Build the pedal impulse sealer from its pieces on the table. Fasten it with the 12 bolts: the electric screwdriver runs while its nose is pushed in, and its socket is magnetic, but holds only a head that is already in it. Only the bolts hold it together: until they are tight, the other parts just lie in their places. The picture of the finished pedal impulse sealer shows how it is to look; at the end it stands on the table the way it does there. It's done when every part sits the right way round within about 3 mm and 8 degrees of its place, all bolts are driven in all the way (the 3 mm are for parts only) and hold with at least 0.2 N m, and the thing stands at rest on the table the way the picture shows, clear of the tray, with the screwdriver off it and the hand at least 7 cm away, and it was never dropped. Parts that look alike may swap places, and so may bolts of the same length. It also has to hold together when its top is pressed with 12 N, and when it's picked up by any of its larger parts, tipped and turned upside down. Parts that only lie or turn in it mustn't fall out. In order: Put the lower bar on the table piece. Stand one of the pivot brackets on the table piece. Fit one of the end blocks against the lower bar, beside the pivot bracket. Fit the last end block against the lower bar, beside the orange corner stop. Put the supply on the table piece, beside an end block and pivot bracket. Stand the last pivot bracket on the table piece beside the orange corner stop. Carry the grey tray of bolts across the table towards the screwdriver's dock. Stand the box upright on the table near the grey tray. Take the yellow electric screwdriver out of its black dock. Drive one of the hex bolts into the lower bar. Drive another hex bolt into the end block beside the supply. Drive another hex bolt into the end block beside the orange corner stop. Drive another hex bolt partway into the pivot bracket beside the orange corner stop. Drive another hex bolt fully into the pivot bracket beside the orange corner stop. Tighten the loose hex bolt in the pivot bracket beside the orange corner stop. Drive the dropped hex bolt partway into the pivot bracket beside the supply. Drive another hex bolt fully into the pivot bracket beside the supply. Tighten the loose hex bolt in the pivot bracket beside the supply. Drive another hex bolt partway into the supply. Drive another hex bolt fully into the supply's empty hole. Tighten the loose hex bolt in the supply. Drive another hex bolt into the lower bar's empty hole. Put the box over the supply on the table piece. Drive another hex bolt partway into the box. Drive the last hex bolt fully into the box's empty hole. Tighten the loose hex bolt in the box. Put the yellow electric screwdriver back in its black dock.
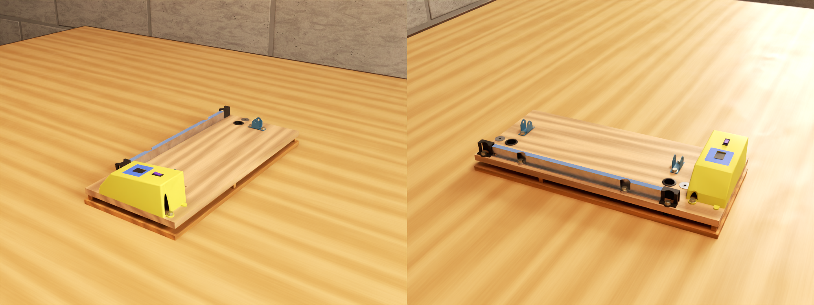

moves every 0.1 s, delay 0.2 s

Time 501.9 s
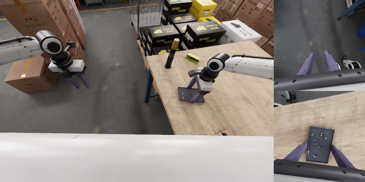C559 R585644330500600499511501599096e621543275 L428623331502600500600498499044e380540276

R500500500
R500500500
R500499500
hold
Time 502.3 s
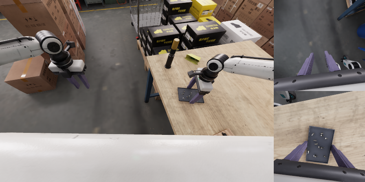C559 R585645330500600499511501599096e620544275 L428623331502600500600498499044e380540276

R499497500
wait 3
R500497500
hold
hold
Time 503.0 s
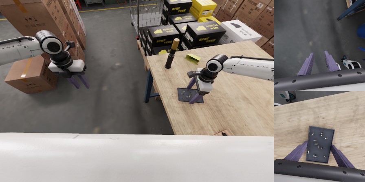C559 R585646330501600499511501599096e620544275 L428623331502600500600498499044e380540276

hold
hold
hold
hold
hold
R500497500500501500500
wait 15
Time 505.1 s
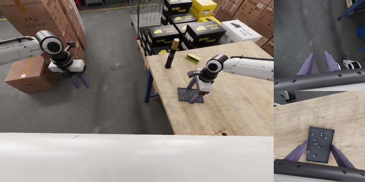C559 R585646330501600499512501599096e620544275 L428623331502600500600498499044e380540276

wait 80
R500500500500500500526
hold
hold
hold
hold
hold
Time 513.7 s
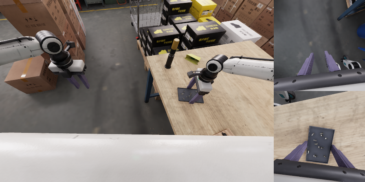C559 R585646331501600500512500599101e620544275 L428623331502600500600498499044e380540276

R500499499
R500496499
R501490499500499500500
R504482497499497501500
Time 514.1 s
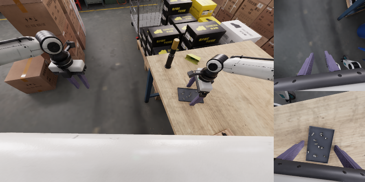C559 R585645331501600499512501599122e620544275 L428623331502600500600498499044e380540276

R509476493498495503505
R518474488497490506500
R527476483496486508500
R534483478495484509500
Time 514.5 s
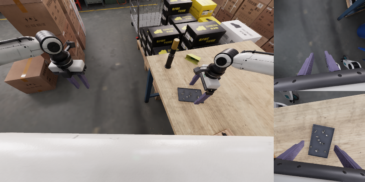C559 R588637328497600498505503600122e624541272 L428623331502600500600498499044e380540276

R539492475495484509497
R542496475496484509500
R543496476497484510500
R543494476497485510500e507497485
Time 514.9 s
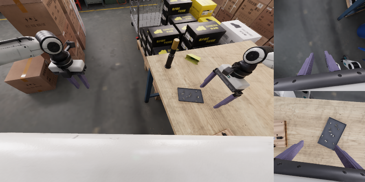C559 R604630319485598489480508598126e631538260 L428623331502600500600498499044e380540276

R542492475497485510500
R539489477498484511500
R535489478499484512500
R526492484499487510500
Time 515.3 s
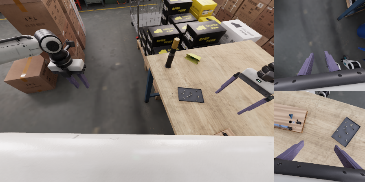C559 R623626308473594481457506590124e635537252 L428622331502600500600498499044e380540276

R516494490499491506500
R507497495499495502500
hold
R500500500500500500500
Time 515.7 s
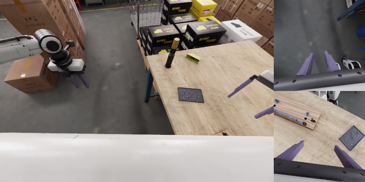C559 R633623302465590475442500581124e634538252 L428622331502600500600498499044e380539276

hold
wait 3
B504500501
R499500502500499500500 L499500499 B513500505
R497501506 L496501499500499500500 B525500509
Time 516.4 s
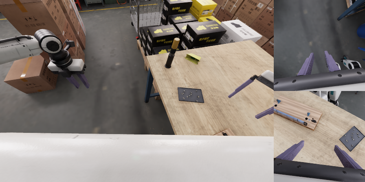C559 R633623302465590474441500581124e634538252 L428622331502600500600498499044e380540276

R496501509500499500500 L494501498 B536500512
R495501508500498500500 L494501497499498500500 B545501515
R495500507 L494501497 B552501518
R496500507499499500500 L494501497500499500500 B558501520
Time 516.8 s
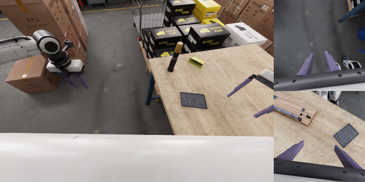C559 R632623304465590474440500580124e634538254 L426622330502600500600498500044e379539275

R497500506499499500500 L496500497500499500500 B562501522
R498501504500499500500 L498500498 B564502523
R498500502 L498500499 B564502522
B562501521
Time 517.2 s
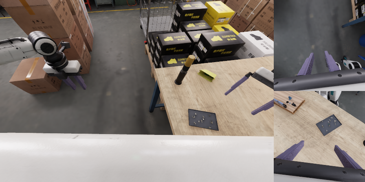C559 R631623307465590473439500579124e632539257 L424622328502600500600498503044e377539272

R501500499 L501500500 B558501520
R502500498 L502500500 B552501519
R502500497 L502500501 B544501516
R502499495500501500500 L503500502 B536500513
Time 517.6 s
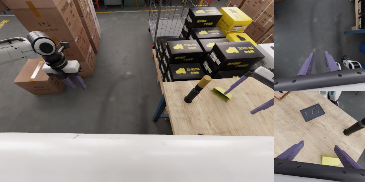C559 R630623307465590473438500579124e632539257 L424622328502600500600498503044e377539272

R504499493 L505499502500501500500 B526500509
R505500492500502500500 L506499503500502500500 B515500505
R505500491 L506499504501502500500
R504499492501502500500 L505499503
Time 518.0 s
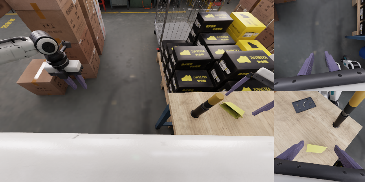C559 R631623305465590473439500579124e633539255 L425622329502600499600498502044e378539273

R503499495 L504499502500501500500
R502500498 L503500502500501500500
hold
L500500500
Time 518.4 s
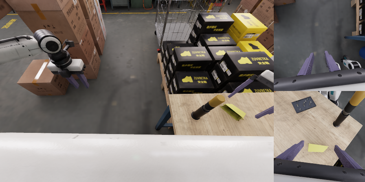C559 R633623302465590474441500581124e634538253 L428622331502600500600498500044e380540276

hold
hold
hold
hold
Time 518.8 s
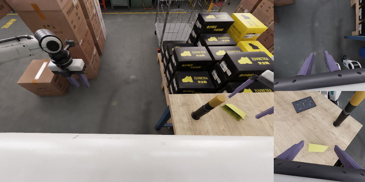C559 R634623302465590474441500581124e634538252 L428622331502600500600498499044e380540276

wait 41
R501503500
R502506500
R502510501
R502514501500501500500
R502517501
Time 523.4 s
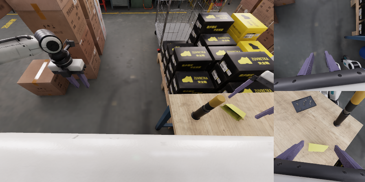C559 R634624302464590474441500581124e634539253 L428622331502600500600498499044e380540276

R502518500
R501518500500500499500
R501518500
R500517500
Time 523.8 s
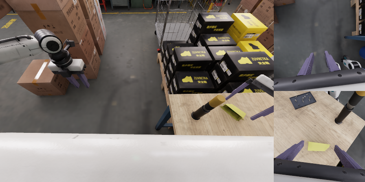C559 R635631302464590475442500581124e633542256 L428622331502600500600498499044e380540276

R500516500
R500514501
R500511501
R500507500
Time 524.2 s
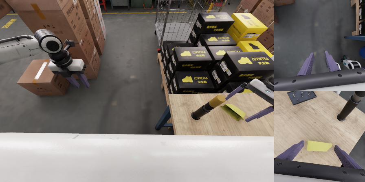C559 R635639302465590474442500581124e631546258 L428622331502600500600498499044e380540276

R500504500
hold
hold
R500500500500500500495
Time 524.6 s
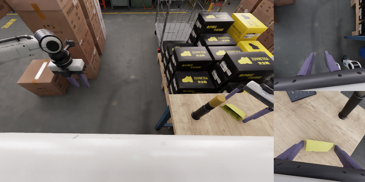C559 R635642302465590474442500581124e630548260 L428622331502600500600498499044e380540276

hold
hold
R499500500500500500495
hold
R500500500500500500495
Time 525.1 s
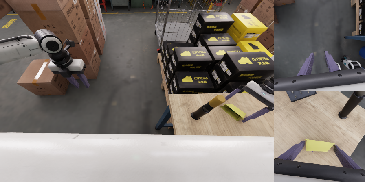C559 R635642302465590475442500581119e630548260 L428622331502600500600498499044e380540276

hold
R500500500500500500495
hold
R501500500500500500495
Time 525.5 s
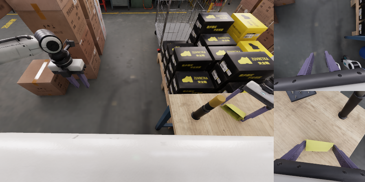C559 R635642302465590475442500581108e630548260 L428622331502600500600498499044e380540276

hold
R500500500500500500495
hold
R500500500500500500495
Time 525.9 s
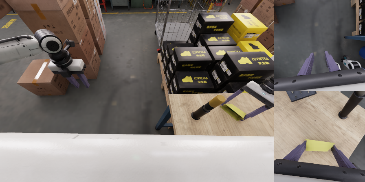C559 R635642302465590475442500581098e630548260 L428622331502600500600498499044e380540276

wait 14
R500497500
R500493499
R501487495498502497500
R501481490495505493500
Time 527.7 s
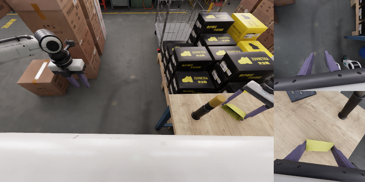C559 R635642302465590474442500581096e630547259 L428622331502600500600498499044e380540276

R502479479492510486500
R503480467488514480500
R504484458487516476500
R504488452487517475500
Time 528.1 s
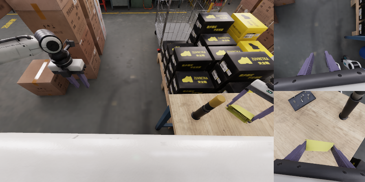C559 R635633295477592469453517587096e634541252 L428622331502600500600498499044e380540276

R503493449489517475500
R503497448491517474500
R502498448492516474500
R502498448493514475500
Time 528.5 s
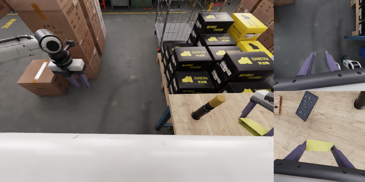C559 R637629274504590456489544589096e638536238 L428622331502600500600498499044e380540276

R503498448495514475500
R503498447496514474500
R502498447497513473500
R502498449498512472500
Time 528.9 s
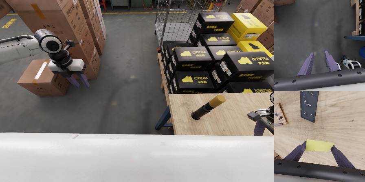C559 R637628251527579445527548583096e639535228 L428622331502600500600498499044e380540276

R503502451500512470500
R503506452501512468500
R502512457501510469500
R501517465502508473500e494526536
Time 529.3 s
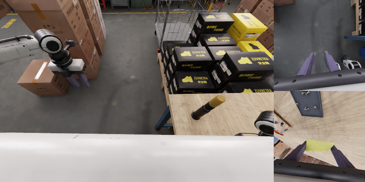C559 R638629228548561437560529575096e639535226 L428622331502600500600498499044e380540276

R500519476502506480500
R500519488502504488500
R499516494501502495500
R500510499501501499500
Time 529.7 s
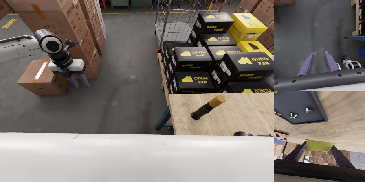C559 R638637215561542433573502568096e637545239 L428622331502600500600498499044e380540276

R500506500
hold
hold
hold
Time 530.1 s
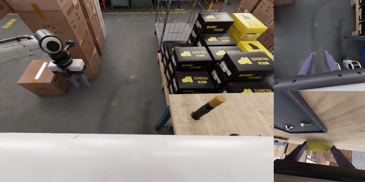C559 R638641214561541432574500567096e635550244 L428622331502600500600498499044e380540276

hold
R500500501
R500501501
R500502500
R499503500
R499503500
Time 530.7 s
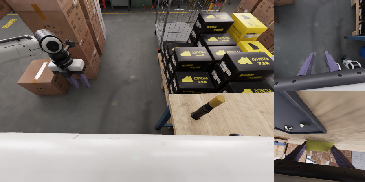C559 R638641214561541432574500567096e635550244 L428622331502600500600498499044e380540276

R500502500
R500502499
hold
hold
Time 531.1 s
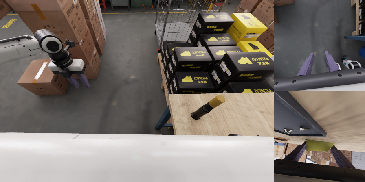C559 R638642214561541432574500567096e634551244 L428622331502600500600498499044e380540276

hold
hold
hold
hold
hold
hold
R500500500
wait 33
R500500500500500500528
hold
hold
hold
hold
hold
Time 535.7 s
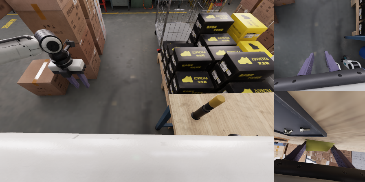C559 R638642214561541432574500567101e634551245 L428622331502600500600498499044e380540276

hold
R500497500
R500493500
R500486500
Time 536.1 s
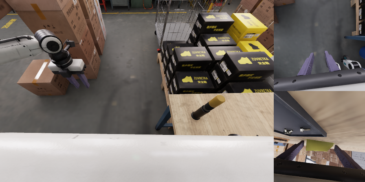C559 R638642214561541432574500567124e634551245 L428622331502600500600498499044e380540276

R500480500
R499475501500501500500
R499471502501502501500
R497465503502504501500
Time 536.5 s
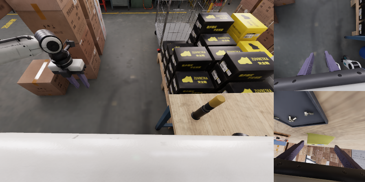C559 R637635214561541432574500567124e636547241 L428622331502600500600498499044e380540276

R495460505502506502500
R494457506503507502500
R493456507503507502500
R493462506503507502500e498482474
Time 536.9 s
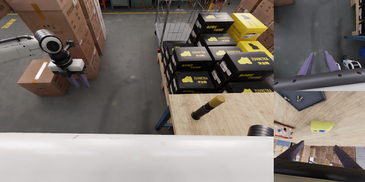C559 R636619216555546430579500562124e639537228 L428622331502600500600498499044e380540276

R495470505502506502500e498480487 Le500501500
R496474505502505501500e498478496
R494471507502506501500e496476496
R489464511504509502500e494470495 Le499500500
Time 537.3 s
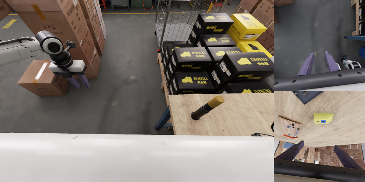C559 R633604219546552428584500554124e638528215 L428623331502600500600498499044e380540276

R484459516506512504495e493467495
R482463521508515504500e493471497
R481472525509516504500e495481501
R479481528509517503500e498490504
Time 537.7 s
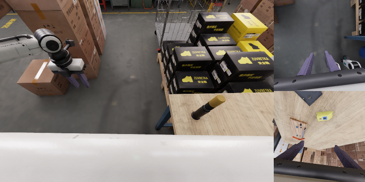C559 R628587225533560427591499540124e636515212 L428622331502600500600498499044e380540276

R477490531510518503495e500494508
R474498534511519503500e501497512
R472502538512519501495e501496513
R471504541513520500500e499493514
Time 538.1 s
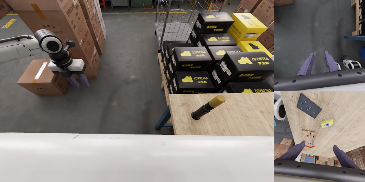C559 R619579238511572431599500515114e634508214 L428622331502600500600498499044e380539276

R471504544514521500495e497488514
R471503545515522499500e499493512
R471503546515522498495
R471503546514522497500e503509511
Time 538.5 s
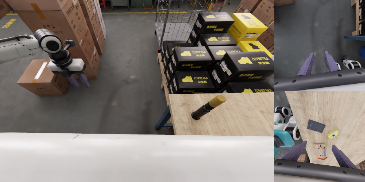C559 R607580256493584447599499485104e634505221 L428622331502600500600498499044e380539276

R472504546514523495495
R473504547515525493500e502507515
R475504546515526491495
R477504544514527490500
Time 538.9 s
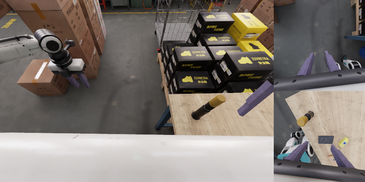C559 R594581275485594470588498452094e635507226 L428621331502600500600498499044e380539276

R480503539513525490495
R484504531512521491500
R490505521509516493495
R496505511505509497500
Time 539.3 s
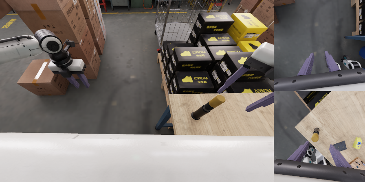C559 R585582291492599490566498425084e630498237 L428622331502600500600498499044e380539276

R499505505502504499495
hold
R500501500501500500495
hold
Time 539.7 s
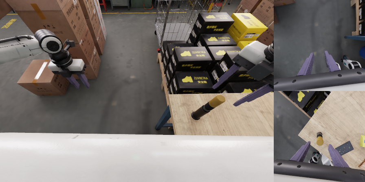C559 R582585297499600499553500415074e625492242 L428622331502600500600498499044e380539276

R501500500500500500495
hold
hold
hold
